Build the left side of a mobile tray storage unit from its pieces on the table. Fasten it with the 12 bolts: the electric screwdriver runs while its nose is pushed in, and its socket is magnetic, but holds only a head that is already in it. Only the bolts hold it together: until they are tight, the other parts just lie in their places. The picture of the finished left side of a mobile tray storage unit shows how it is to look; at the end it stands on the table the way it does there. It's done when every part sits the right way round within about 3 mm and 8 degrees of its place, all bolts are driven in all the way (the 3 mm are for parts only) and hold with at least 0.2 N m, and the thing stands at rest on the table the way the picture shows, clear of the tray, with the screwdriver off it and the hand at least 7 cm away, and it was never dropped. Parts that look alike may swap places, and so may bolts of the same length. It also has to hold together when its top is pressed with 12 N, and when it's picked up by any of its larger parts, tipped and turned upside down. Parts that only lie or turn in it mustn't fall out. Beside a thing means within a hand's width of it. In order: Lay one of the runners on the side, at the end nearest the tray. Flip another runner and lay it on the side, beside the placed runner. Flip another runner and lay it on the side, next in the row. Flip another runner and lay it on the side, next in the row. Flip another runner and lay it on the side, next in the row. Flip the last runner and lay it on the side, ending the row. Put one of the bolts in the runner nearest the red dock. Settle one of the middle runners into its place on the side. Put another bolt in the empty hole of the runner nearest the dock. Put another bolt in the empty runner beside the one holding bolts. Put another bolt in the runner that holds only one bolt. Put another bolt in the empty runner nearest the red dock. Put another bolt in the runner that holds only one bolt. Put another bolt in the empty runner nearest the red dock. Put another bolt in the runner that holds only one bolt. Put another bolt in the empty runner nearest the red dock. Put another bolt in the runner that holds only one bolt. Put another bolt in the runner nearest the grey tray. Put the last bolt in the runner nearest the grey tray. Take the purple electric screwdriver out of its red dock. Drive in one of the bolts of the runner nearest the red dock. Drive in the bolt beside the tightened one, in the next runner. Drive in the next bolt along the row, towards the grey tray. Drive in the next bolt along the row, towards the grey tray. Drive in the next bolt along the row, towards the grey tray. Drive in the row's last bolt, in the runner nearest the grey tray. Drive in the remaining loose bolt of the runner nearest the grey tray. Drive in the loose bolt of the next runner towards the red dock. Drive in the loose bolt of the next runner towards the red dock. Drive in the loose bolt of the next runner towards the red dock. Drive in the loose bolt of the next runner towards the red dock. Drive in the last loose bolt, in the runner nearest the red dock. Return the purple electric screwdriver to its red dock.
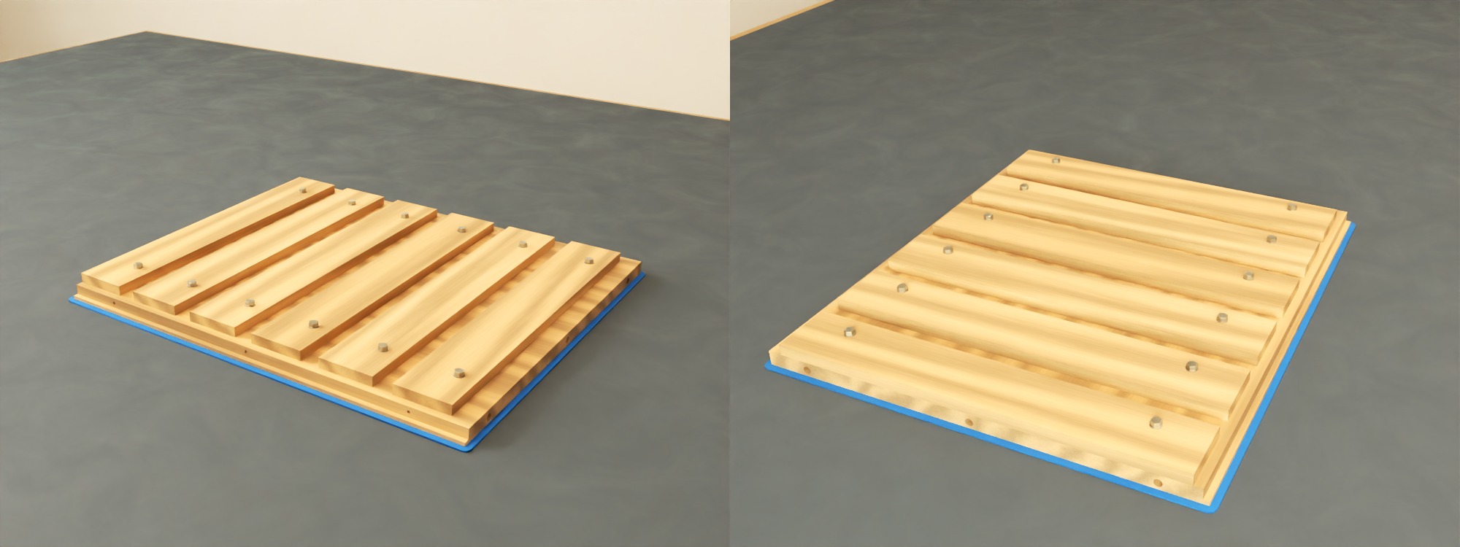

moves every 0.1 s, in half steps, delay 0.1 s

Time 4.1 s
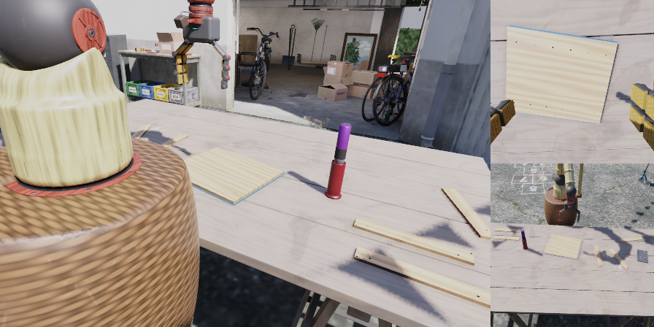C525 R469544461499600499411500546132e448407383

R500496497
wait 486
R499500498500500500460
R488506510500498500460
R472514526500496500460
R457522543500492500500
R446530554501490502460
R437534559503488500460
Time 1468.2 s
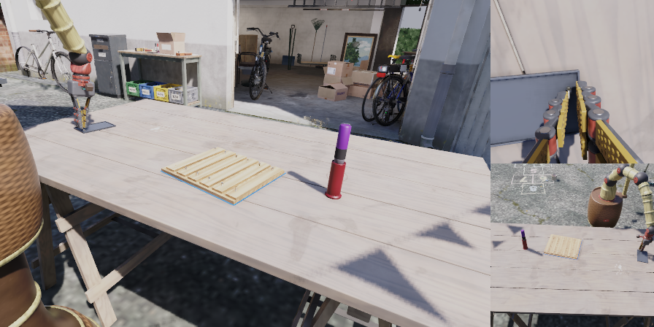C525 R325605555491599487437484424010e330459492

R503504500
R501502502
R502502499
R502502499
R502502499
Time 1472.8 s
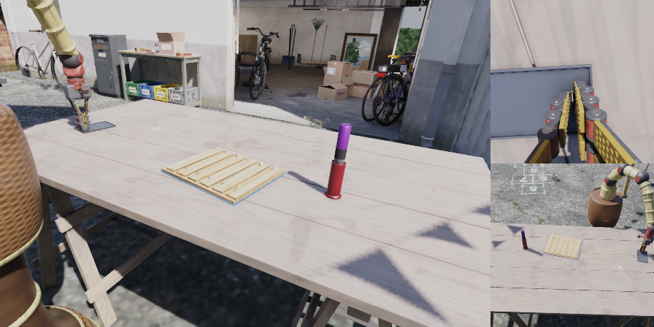C525 R325608559501600498436499423009e326459491

R506494495
R508498491503500503500
R508498491
R508496491
R506494495503500500500
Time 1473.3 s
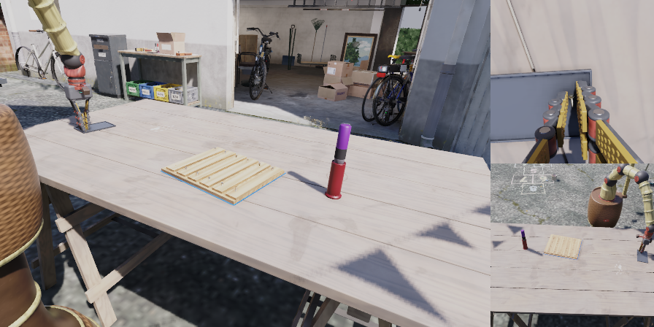C525 R326608557499600499436499423011e327458490

R506496495504500502500
R506498492
R506500495
R503504497
hold
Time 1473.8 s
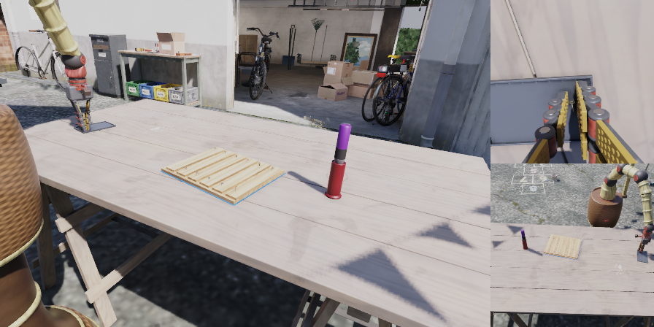C525 R328608556498600501436500423011e328457489

hold
hold
hold
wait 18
R502502499501500502496
hold
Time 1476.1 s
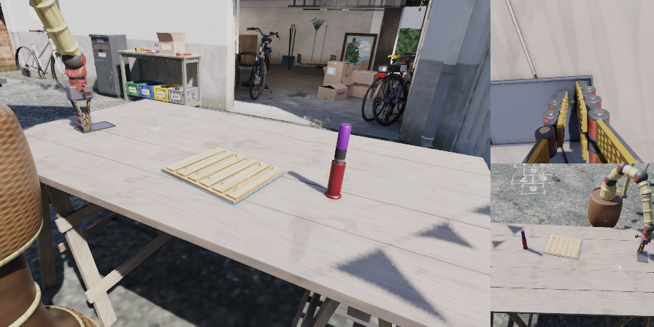C525 R328608557499600501436500423011e328457490

hold
R502502499502500499504
hold
hold
R500498497501498502507
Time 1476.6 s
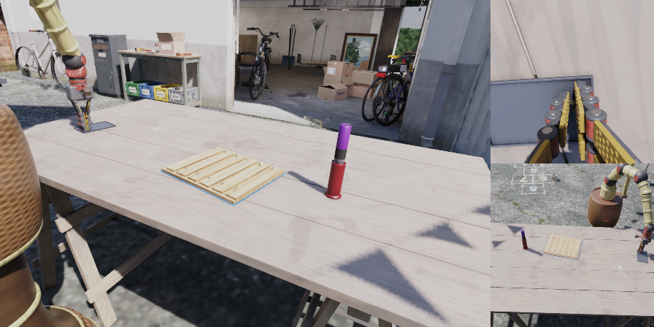C525 R328609557499600500436500424007e328458490

R500488497500500500500
R494478499496502495500
R479474509487502485500
R468480521478504474500
R461488532471506467500
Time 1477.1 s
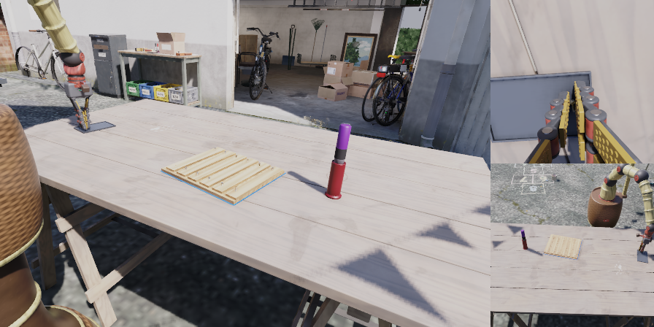C525 R326606558503600497435499424007e325457490

R459494536469506466500
R457494533469506466500
R463496525473506467500
R477506513482504478500
R490514503491502489500
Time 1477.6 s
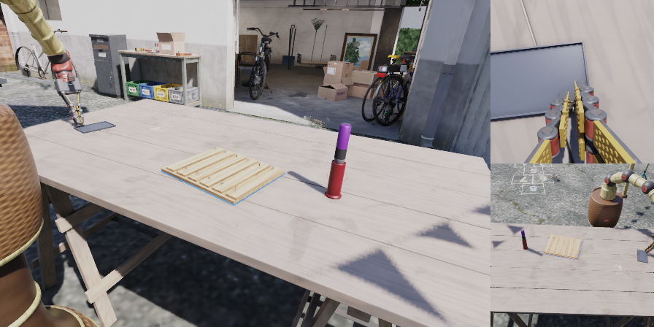C525 R316604566528592472431498427007e309480502

hold
hold
hold
hold
hold
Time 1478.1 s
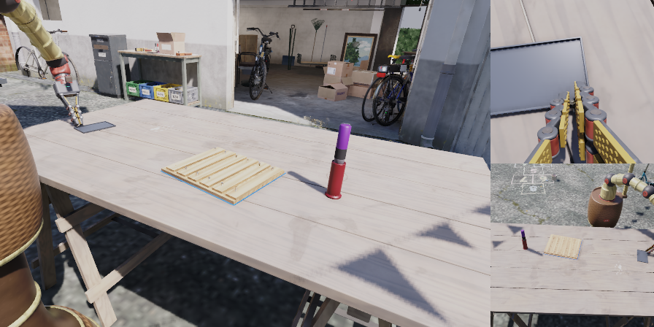C525 R314606567534588466430499428007e307487503

hold
R500496497
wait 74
R500498497
R502500499
R499500498
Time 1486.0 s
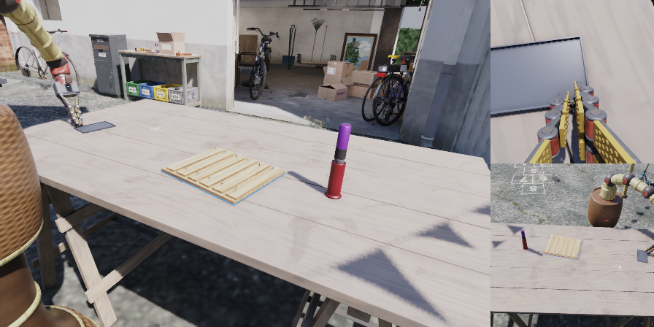C525 R314606568534588466430499429007e307487504

hold
R500498497
hold
R500498497
hold
hold
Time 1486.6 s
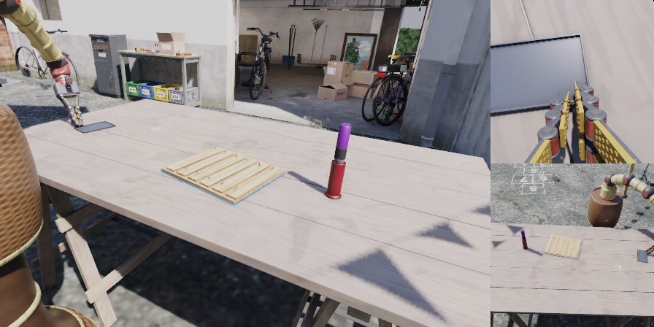C525 R314607568534588466430499428007e307488504

hold
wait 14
R500498497500500500515
R500498497500500500505
hold
hold
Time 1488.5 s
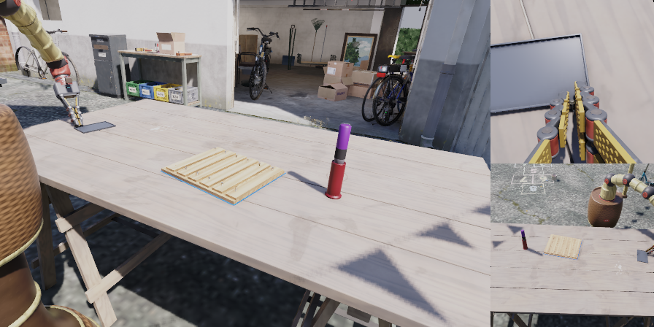C525 R314607568534587466430499428010e307489504

hold
R502494496
R500486497501500502500
R502484496510498510500
R503486495519494520500e522442477
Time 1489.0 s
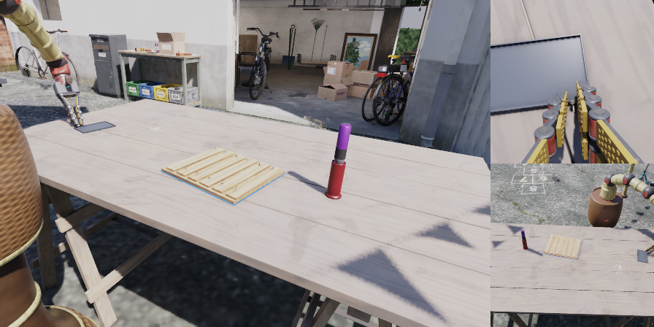C525 R314607568534588466430499428012e307488504

R508490491528488531500
R510494490533486537500
R508494494534486542500
R508498494531486542500
R507500496528488537500
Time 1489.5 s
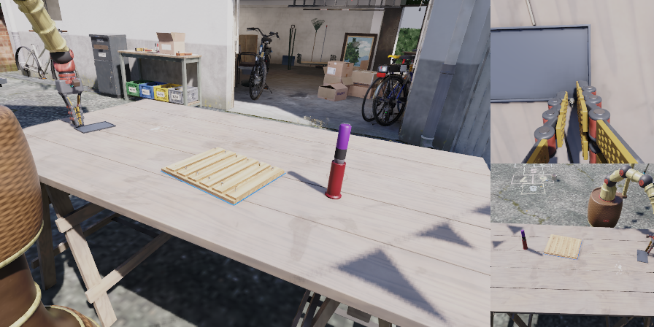C525 R315606567506600494439499421012e317466494

R507498496523490531500
R505496496514494520500
R503496497
hold
hold
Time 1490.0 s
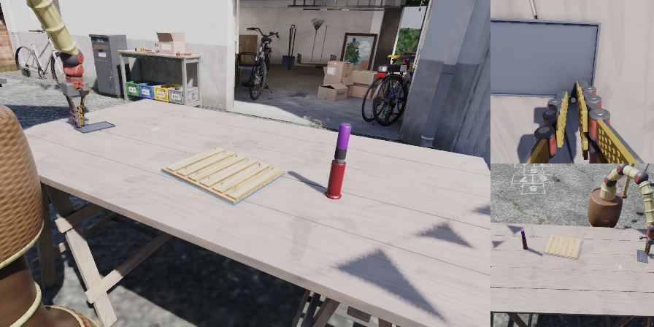C525 R316606566488599508444500417012e326459489

hold
hold
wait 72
R500498497
R499498496
R497500497
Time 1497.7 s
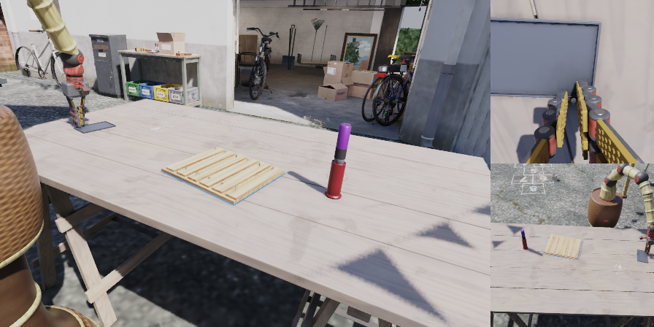C525 R316606566488599508444500417012e326459489

R499500498
R500502497
R500500497
R500500497
R502500499
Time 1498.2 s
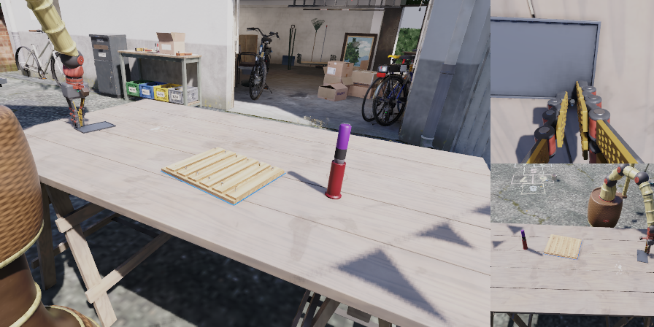C525 R316607566488599508444500417012e326460490

R500500497
hold
hold
hold
hold
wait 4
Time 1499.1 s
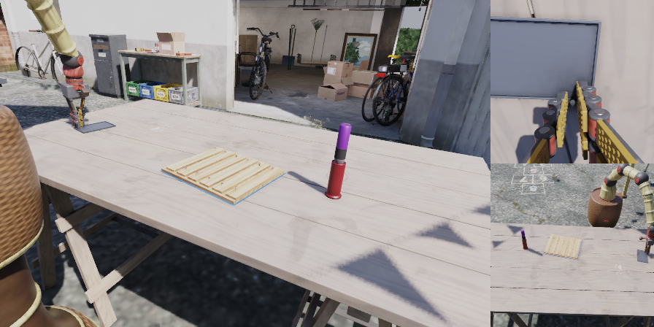C525 R316608566488599508444500417011e326461490

hold
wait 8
R500496497
R500492497
R500490500
R500488500
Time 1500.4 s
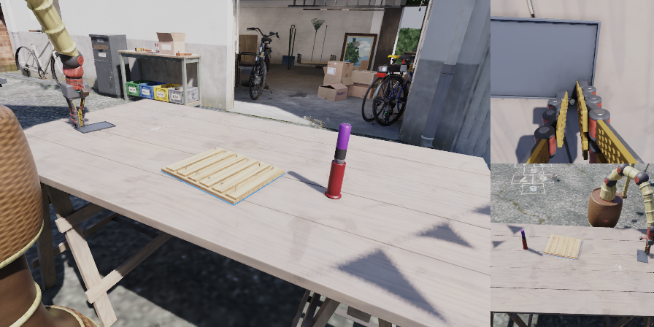C525 R316607566488599508444500417012e326460490

R502490496
R503494495
R505498496
R503500497
R502500499
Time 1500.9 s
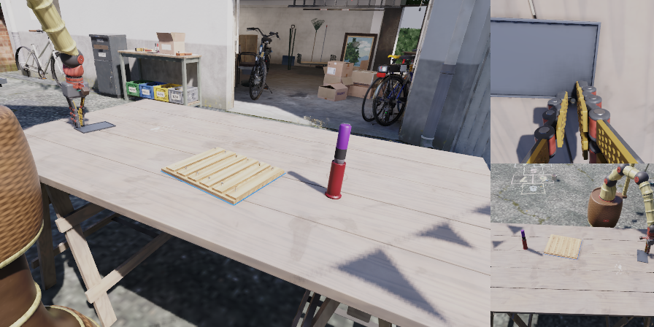C525 R316607566488599508444500417012e326460490

R502500499
R500500497
R500500497
hold
hold
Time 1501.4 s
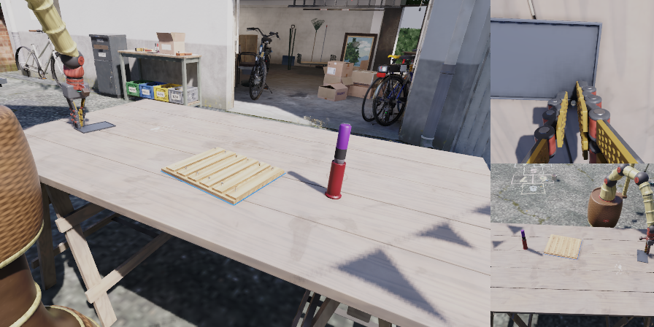C525 R316608566488599508444500417012e326461490

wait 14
R500498497
hold
hold
hold
hold
hold
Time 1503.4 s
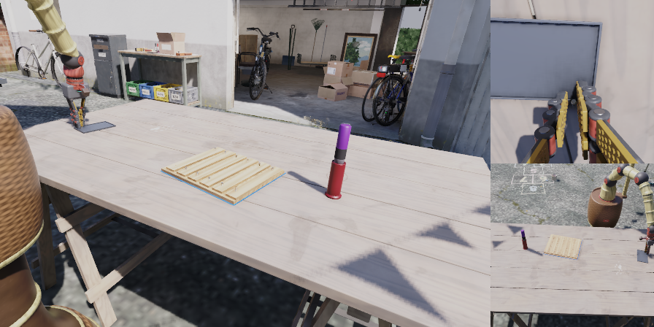C525 R316608566488599508444500417012e326461490

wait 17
R500494497
R500492497
R500488497
hold
R502492496
hold
R502498496
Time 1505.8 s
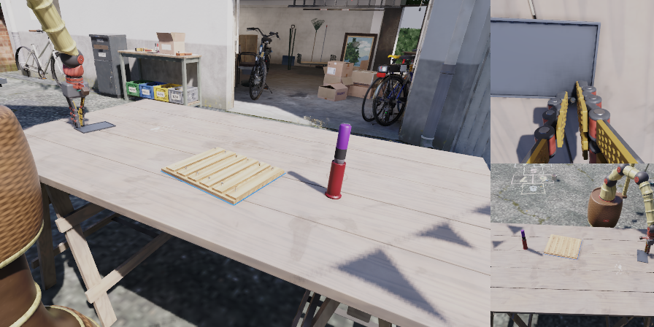C525 R316607566488599508444500417012e326460489

R500502497
R500504497
R500502497
R502500496
R502500496
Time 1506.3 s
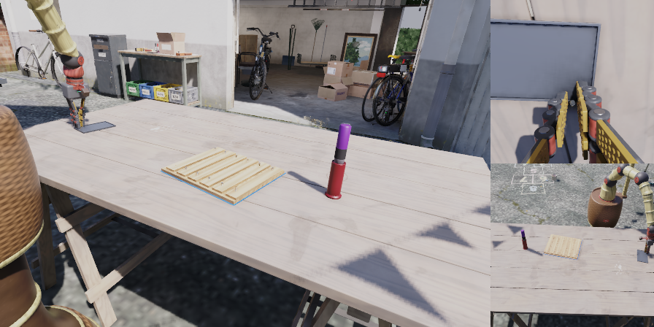C525 R316608566488599508444500417012e326460490

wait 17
R502500496500500500497
hold
hold
hold
hold
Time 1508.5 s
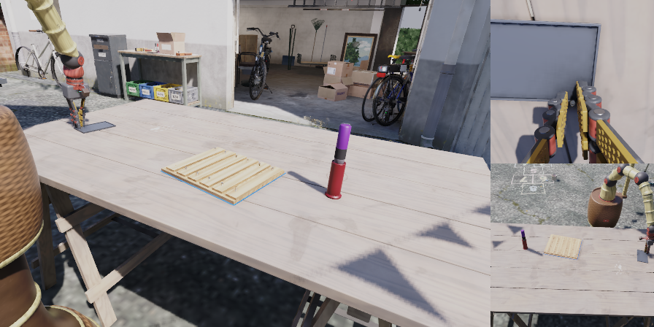C525 R317608566488599508444500417011e326461490

hold
R500498497500500500495
hold
hold
hold
